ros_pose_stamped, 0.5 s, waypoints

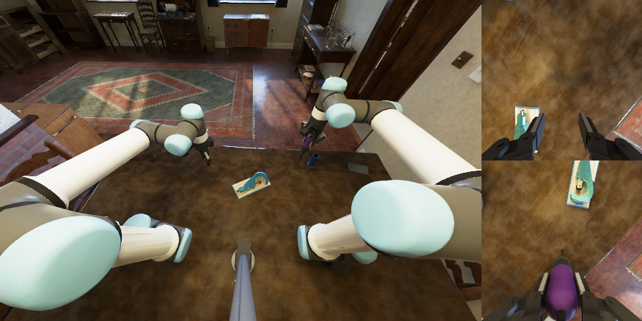R 507 -298 285, -1 0 -100, 77 64 -1, 35. L 408 215 221, 1 0 -100, 83 56 1, 50. Camera -85 5 857, 61 4 -79, 6 -100 0
right_pose: {position: {x: 0.5072, y: -0.2980, z: 0.2848}, orientation: {x: -0.423, y: -0.906, z: 0.000, w: 0.005}}
right_gripper: {position: 0.0352}
left_pose: {position: {x: 0.4076, y: 0.2155, z: 0.2213}, orientation: {x: 0.467, y: 0.884, z: 0.002, w: 0.005}}
left_gripper: {position: 0.0500}

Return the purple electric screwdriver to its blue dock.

right_pose: {position: {x: 0.5617, y: -0.3962, z: 0.2954}, orientation: {x: -0.423, y: -0.906, z: 0.004, w: 0.003}}
right_gripper: {position: 0.0012}
left_pose: {position: {x: 0.4076, y: 0.2155, z: 0.2213}, orientation: {x: 0.467, y: 0.884, z: 0.000, w: 0.007}}
